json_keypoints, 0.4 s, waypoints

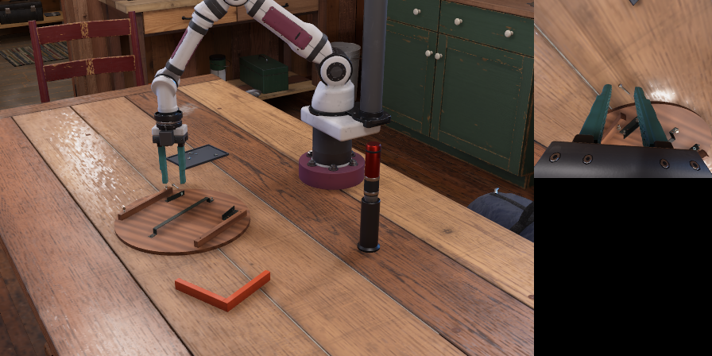R 373 -161 783, 3 9 -100, -79 62 3, 34. Camera 964 1347 1509, -45 -79 -41, -86 50 -2
{"arm": {"points": [370.1, -170.7, 902.3, 394.8, -177.3, 782.0, 352.0, -143.7, 783.7]}}

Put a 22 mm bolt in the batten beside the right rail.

{"arm": {"points": [373.0, -179.6, 901.5, 400.2, -170.1, 781.8, 347.5, -156.5, 783.3]}}
